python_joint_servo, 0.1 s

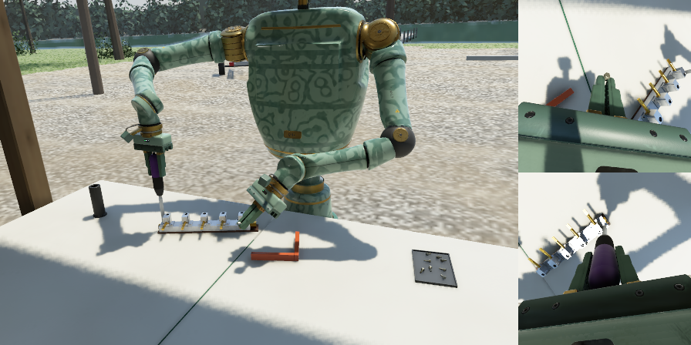R joints 77 66 -97 107 101 -84 68, 405 -350 201, 1 0 -100, 0 -100 0, 32. L joints 36 21 -75 91 25 -45 67, 444 -37 99, 51 -54 -67, -50 -82 28, 3. Torso joints 433. Base. Camera 1300 437 618, -84 -41 -35, -42 91 -4
right.servo_j([1.344, 1.155, -1.690, 1.866, 1.764, -1.467, 1.182])
right.gripper.move(0.032)
left.servo_j([0.629, 0.365, -1.316, 1.581, 0.431, -0.777, 1.166])
left.gripper.move(0.003)
torso.move(0.433)
base.move(0.000, 0.000, 0.000)

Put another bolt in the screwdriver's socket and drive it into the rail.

right.servo_j([1.338, 1.154, -1.692, 1.862, 1.758, -1.459, 1.179])
right.gripper.move(0.000)
left.servo_j([0.675, 0.283, -1.364, 1.500, 0.378, -0.755, 1.076])
left.gripper.move(0.000)
